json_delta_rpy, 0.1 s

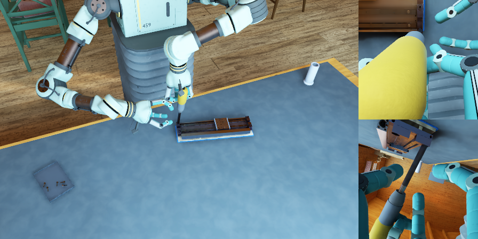R 402 -66 88, 8 89 -45, -97 18 17, 44, tips 0 -30 147, 26 15 146, -26 15 146. L 405 -20 161, 0 1 -100, 26 -97 -1, 0, tips 0 8 131, 1 -5 130, -7 1 130. Base. Camera 1218 -331 986, -63 24 -73, 36 93 0

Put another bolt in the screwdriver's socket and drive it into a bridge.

{"right": {"position": {"x": -0.1, "y": 1.7, "z": -1.4}}, "left": {"grip": 0.06}}
